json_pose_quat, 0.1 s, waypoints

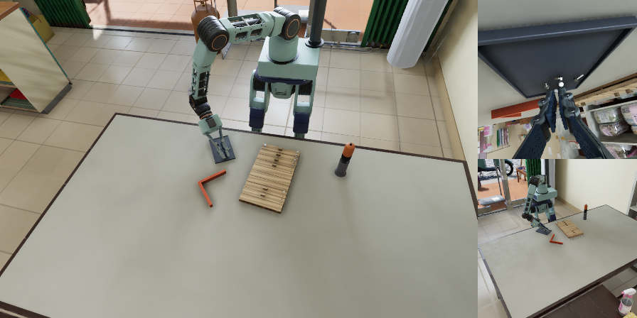R 469 -192 24, 63 56 -54, -67 74 -1, 6. Base. Camera 1201 130 1025, -57 -20 -80, -23 97 -8
{"arm": {"position": [0.469, -0.192, 0.024], "rotation": [0.447, -0.315, 0.820, 0.169], "gripper": 0.006}, "base": [0.000, 0.000, 0.000]}

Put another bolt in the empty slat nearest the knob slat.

{"arm": {"position": [0.469, -0.193, 0.028], "rotation": [0.448, -0.314, 0.820, 0.168]}}
